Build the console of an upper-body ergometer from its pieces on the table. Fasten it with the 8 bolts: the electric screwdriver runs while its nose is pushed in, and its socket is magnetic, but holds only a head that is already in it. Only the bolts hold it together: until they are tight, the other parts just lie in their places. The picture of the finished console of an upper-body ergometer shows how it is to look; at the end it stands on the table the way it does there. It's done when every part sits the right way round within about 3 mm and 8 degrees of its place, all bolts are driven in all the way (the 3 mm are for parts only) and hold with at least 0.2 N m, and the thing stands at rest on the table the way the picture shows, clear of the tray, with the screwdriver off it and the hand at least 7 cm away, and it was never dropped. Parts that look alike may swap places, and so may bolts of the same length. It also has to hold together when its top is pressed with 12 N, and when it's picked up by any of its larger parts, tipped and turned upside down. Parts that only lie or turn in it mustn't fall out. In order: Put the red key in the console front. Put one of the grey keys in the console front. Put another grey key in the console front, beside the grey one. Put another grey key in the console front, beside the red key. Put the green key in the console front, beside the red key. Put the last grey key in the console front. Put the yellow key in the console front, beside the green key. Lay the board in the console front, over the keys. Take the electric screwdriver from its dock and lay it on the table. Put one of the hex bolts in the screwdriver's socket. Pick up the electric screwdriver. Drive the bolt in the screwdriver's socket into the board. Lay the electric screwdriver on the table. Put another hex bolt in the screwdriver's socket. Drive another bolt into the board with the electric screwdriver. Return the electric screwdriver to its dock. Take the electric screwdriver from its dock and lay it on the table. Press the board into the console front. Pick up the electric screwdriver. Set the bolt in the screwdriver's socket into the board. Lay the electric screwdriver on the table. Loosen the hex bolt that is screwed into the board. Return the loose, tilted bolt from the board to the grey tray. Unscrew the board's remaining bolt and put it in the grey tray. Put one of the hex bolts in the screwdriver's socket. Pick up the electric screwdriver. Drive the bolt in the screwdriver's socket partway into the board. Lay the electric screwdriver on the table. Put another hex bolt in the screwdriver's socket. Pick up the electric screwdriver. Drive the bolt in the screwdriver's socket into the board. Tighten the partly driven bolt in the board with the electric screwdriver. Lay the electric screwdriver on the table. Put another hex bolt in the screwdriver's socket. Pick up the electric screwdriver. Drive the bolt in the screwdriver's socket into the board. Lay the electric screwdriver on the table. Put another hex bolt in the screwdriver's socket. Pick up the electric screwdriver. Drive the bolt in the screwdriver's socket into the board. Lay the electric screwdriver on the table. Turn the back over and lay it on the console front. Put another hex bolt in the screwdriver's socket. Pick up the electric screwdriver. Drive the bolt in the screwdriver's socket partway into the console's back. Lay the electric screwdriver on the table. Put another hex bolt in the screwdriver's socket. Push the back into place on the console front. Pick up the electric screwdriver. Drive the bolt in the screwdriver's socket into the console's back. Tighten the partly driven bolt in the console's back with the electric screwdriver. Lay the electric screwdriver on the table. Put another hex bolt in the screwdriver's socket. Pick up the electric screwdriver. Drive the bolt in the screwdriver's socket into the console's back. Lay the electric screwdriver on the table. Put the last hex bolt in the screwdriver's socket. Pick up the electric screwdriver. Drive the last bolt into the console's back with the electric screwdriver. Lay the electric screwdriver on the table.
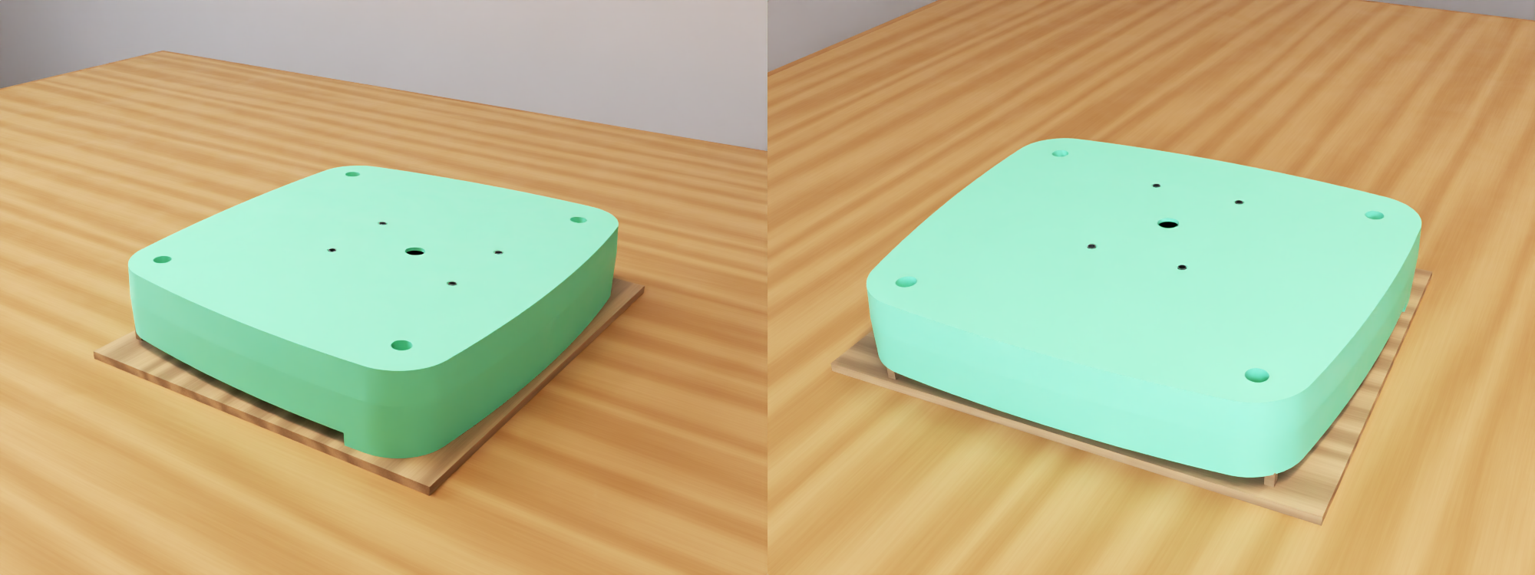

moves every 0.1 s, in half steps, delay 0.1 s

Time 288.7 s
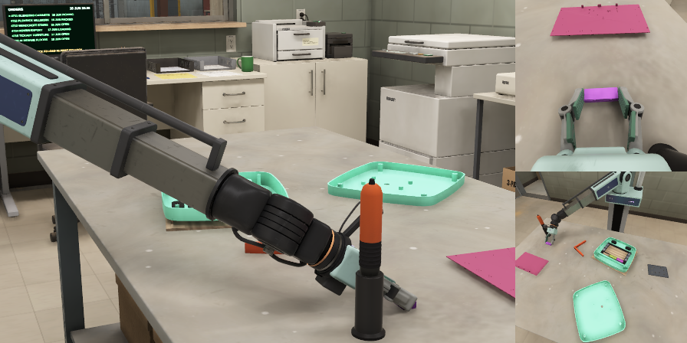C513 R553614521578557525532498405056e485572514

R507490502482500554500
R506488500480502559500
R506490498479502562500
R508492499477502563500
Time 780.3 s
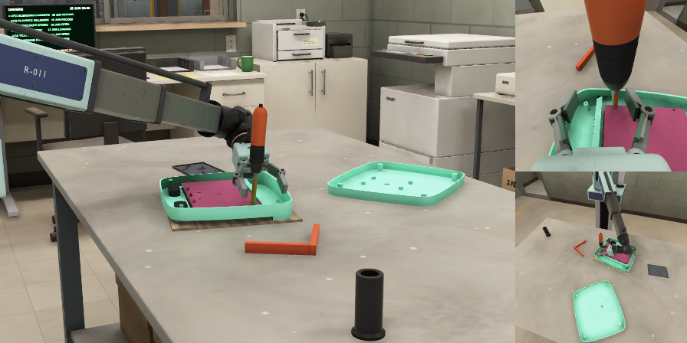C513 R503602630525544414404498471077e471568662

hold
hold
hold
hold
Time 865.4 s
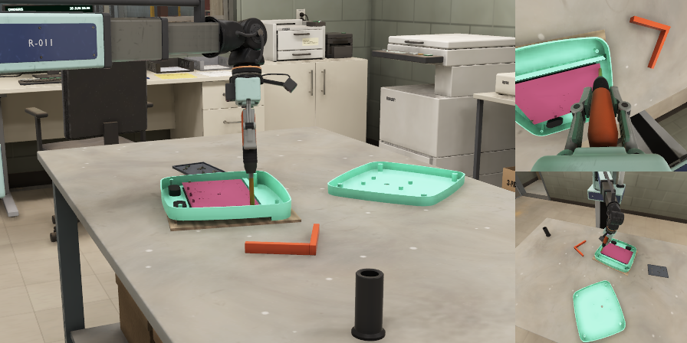C513 R494580639504597474508474404030e475522637

R497524510498498501500
R498524511496498500500
R497526510
R499526513494500500500
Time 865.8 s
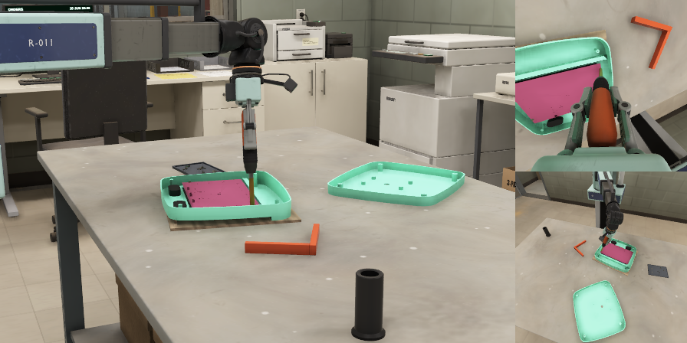C513 R494580639504597474508474404029e475522636

R498526511496500500500
R497526514493500498500
R498526516
R496526517493498498500
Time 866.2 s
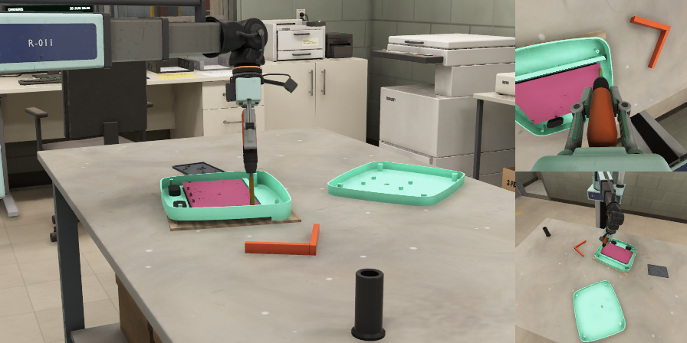C513 R494580639504596472507472404030e475522638

R498526518491498499500
R497526519
R497526519491500499500
R497526519
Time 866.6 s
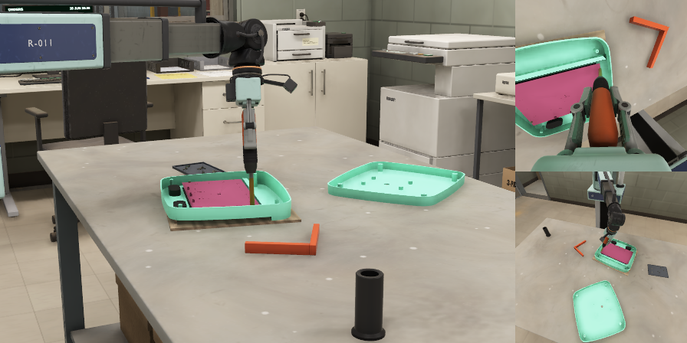C513 R494580640504595470508470405030e475523639

R497526520489498498500
R497526519
R495524519
hold
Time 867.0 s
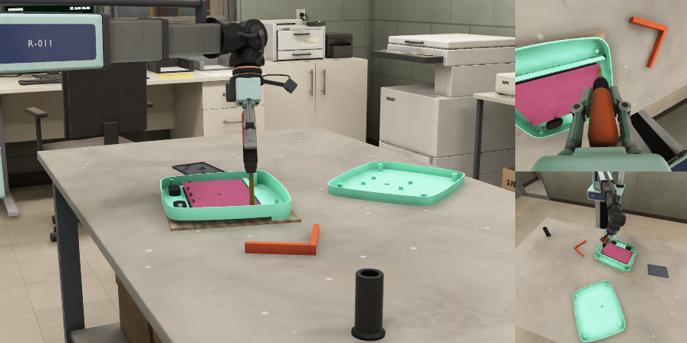C513 R494580640503595469508469405030e475523640

hold
hold
R501502504500500500500
hold
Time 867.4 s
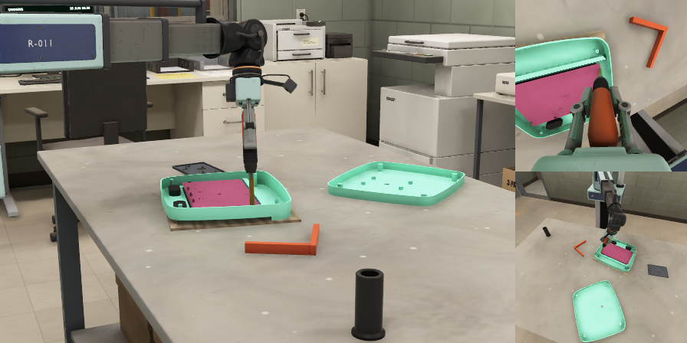C513 R494580640504595469508469405030e475523640

hold
R497506508
hold
hold
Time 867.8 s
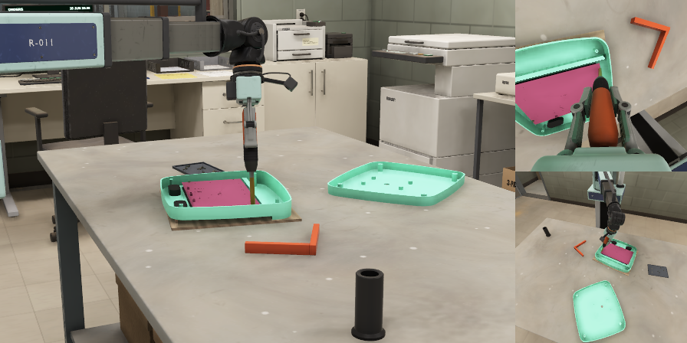C513 R495579640504596472508472404030e475521639

hold
hold
hold
hold
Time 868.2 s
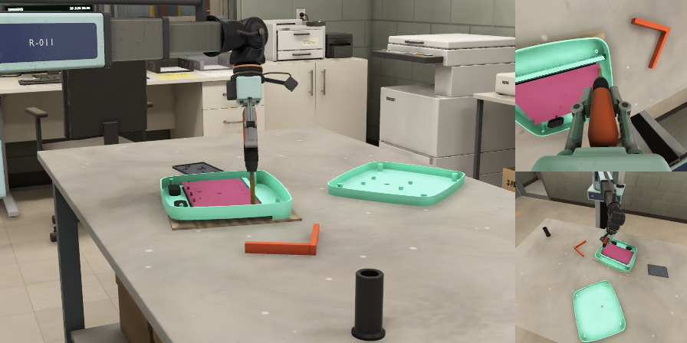C513 R495579640504596472508472404030e475521639

hold
hold
hold
hold
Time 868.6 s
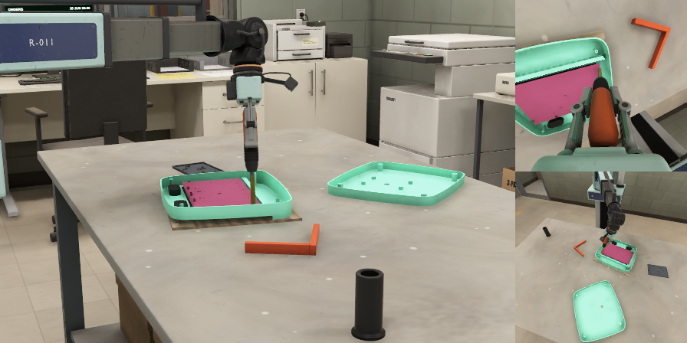C513 R495579641504596472508472404030e475521639

hold
hold
hold
hold
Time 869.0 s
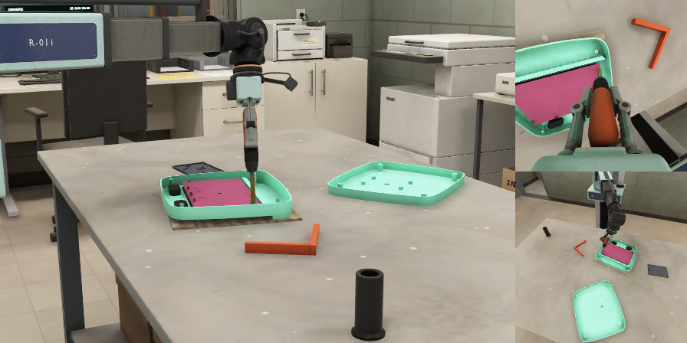C513 R495579641504596473508472404030e475521639

hold
hold
hold
hold
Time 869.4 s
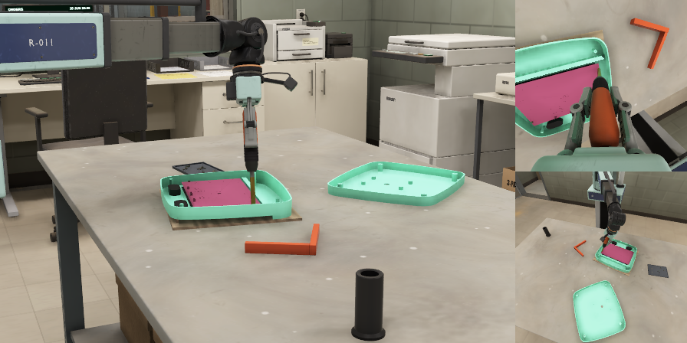C513 R495580641504596471508471405031e475522639

hold
hold
hold
hold
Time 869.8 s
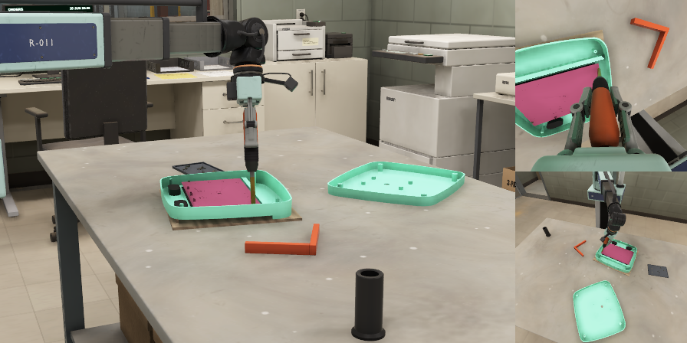C513 R495580641504596471508471405030e475522640

hold
hold
hold
hold
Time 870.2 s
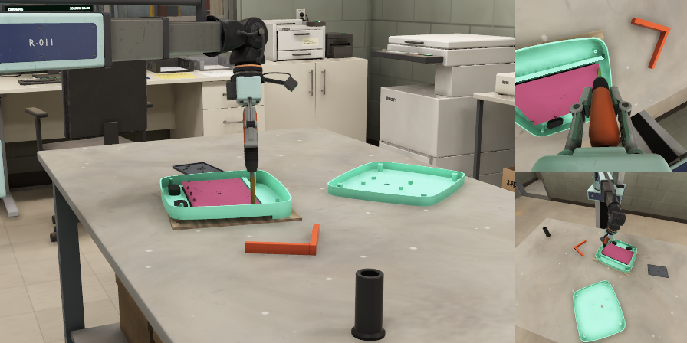C513 R495580641504596472508471405030e475521639

hold
hold
hold
hold
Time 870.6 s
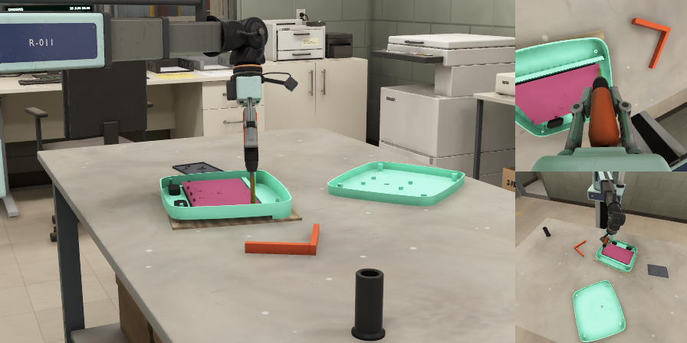C513 R495580641504596472508472404030e475521639

hold
hold
hold
hold
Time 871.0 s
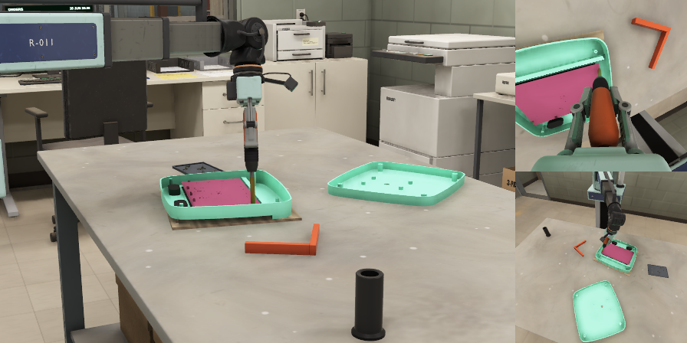C513 R495580641504596472508472404030e475521639

hold
hold
hold
hold
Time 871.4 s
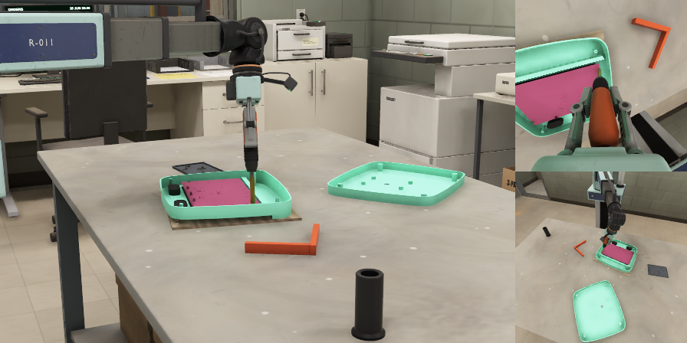C513 R495580641504596472508471404030e475521639

hold
R497508497494500500500
R499510496496500501500
R498510494498500501500
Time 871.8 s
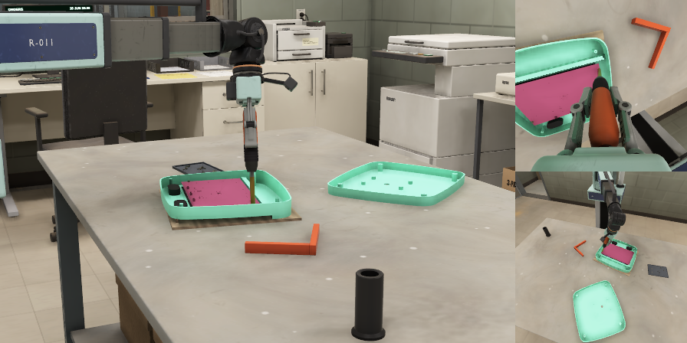C513 R495580641504596472508472404030e475522639

R500508494498500501500
R499508492501500502500
R501510491503500501500
R500510489504500500500
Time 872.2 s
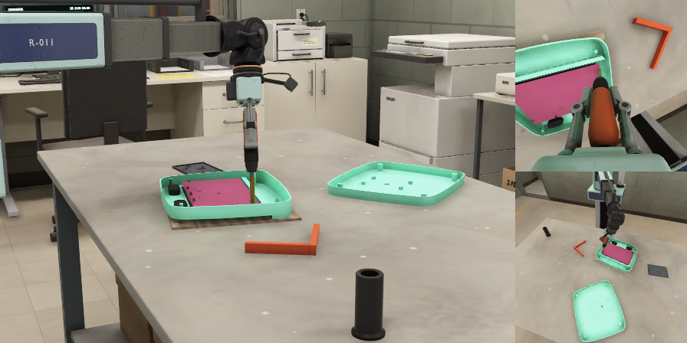C513 R495580640504596474508473404030e475521638

R501510491503500501500
R501510491503500501500
R500510489503500501500
R500510489504500500500
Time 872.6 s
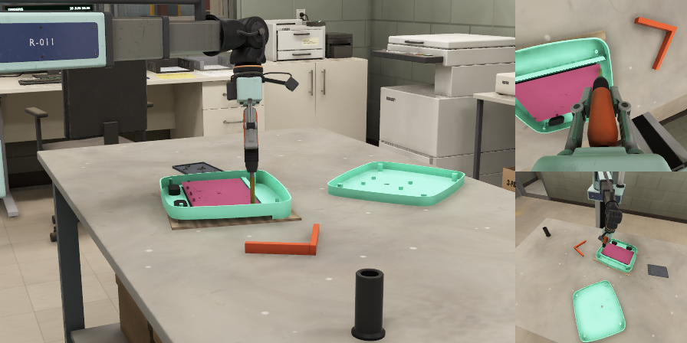C513 R495580639503597478508478403029e475521634

R501512491504500500500
R500512494503500501500
R500512496501500502500
R500512496503500501500
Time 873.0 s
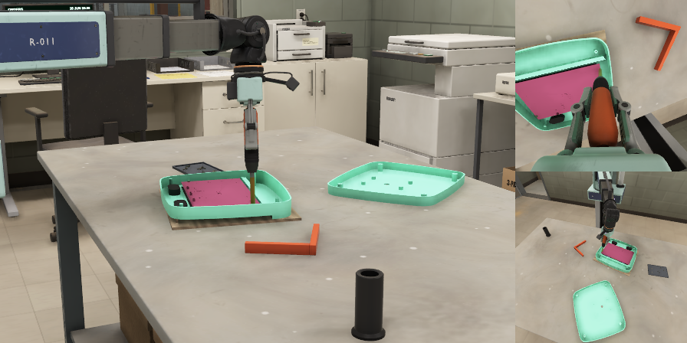C513 R495579638503599484508483402030e475520631

R501512497
R500512500
R501510502
hold
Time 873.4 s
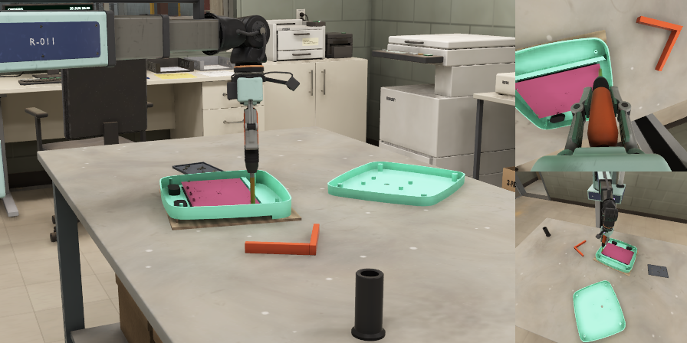C513 R495579637503599485508484402030e475520629

hold
R500512500
hold
hold
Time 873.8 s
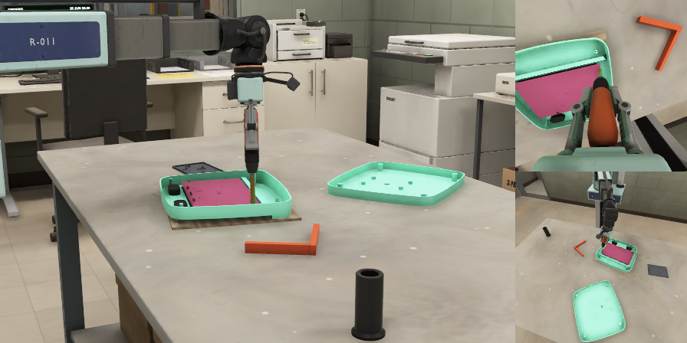C513 R495579637503599484508484402030e475520629

hold
hold
hold
hold
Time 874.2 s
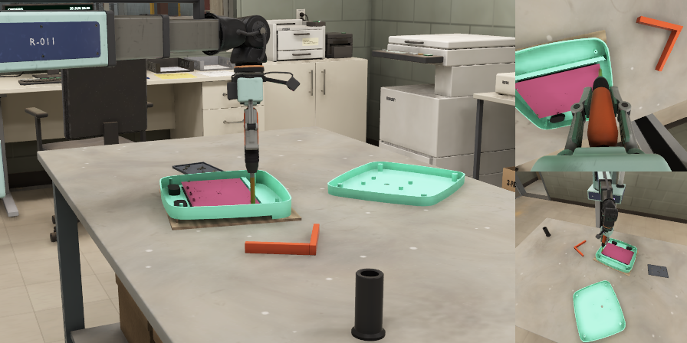C513 R495579637503599485508485401030e475520629

hold
hold
hold
hold
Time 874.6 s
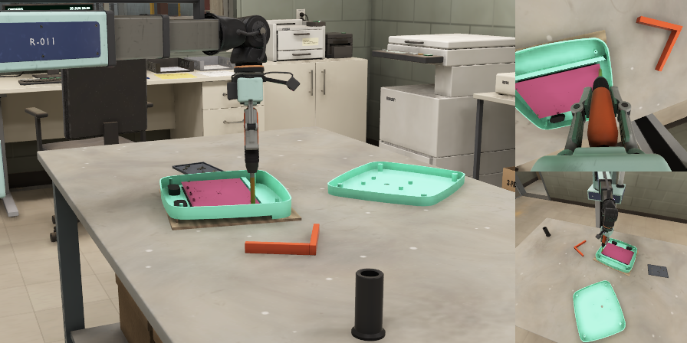C513 R495579637503599485508485402030e475520629

hold
hold
hold
hold
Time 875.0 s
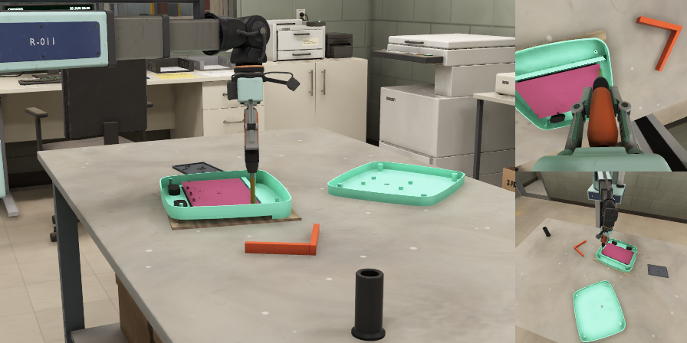C513 R495579637503599485508484402030e475520629

hold
hold
hold
hold
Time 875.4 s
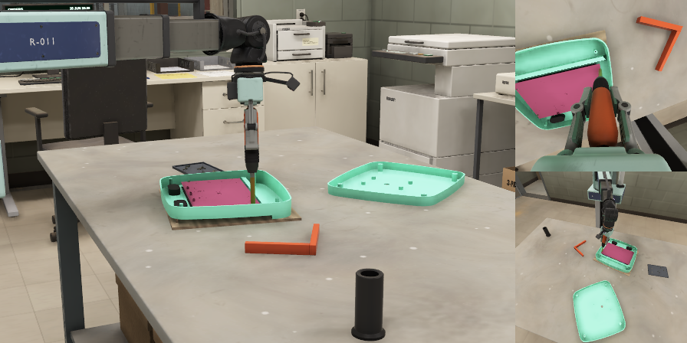C513 R495579637503599485508484402030e475520629

hold
hold
hold
hold
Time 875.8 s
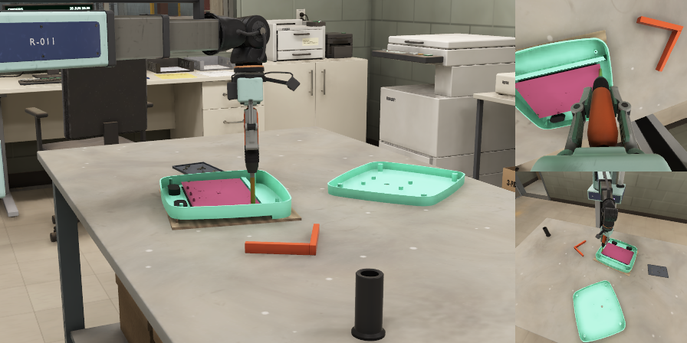C513 R495579637503599486508486401029e475520628

hold
hold
R499512498
hold
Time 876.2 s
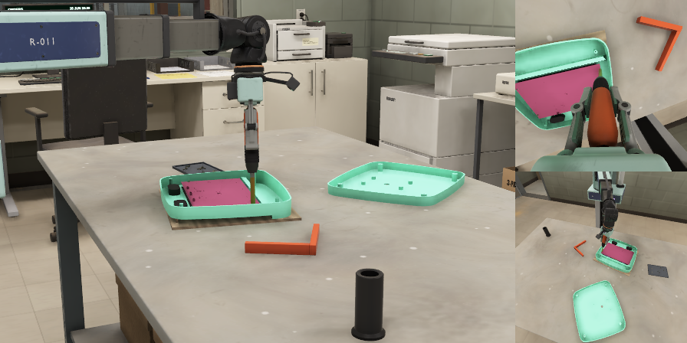C513 R495579638503599484508484402029e475520629

hold
hold
hold
hold
